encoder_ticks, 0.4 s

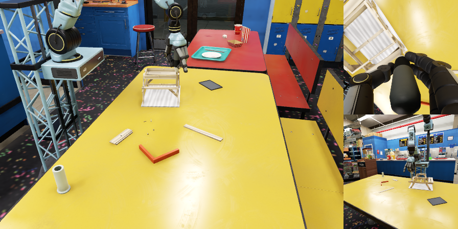R joints 7 24 18 113 -11 43 50, 645 78 248, 2 -1 -100, 85 -53 2, 25, tips 0 -22 175, 30 17 178, 0 26 178, -30 95 177. Torso joints 511. Base. Camera 826 -1326 729, -12 86 -49, 99 14 -1
2125,2325,2249,3337,1920,2535,2614,25,0,-22,175,30,17,178,0,26,178,-30,95,177,511,0,0,2048

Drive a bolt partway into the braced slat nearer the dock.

2166,2332,2294,3335,1898,2535,2433,10,0,2,165,30,-1,171,0,3,169,-30,94,177,511,0,0,2048
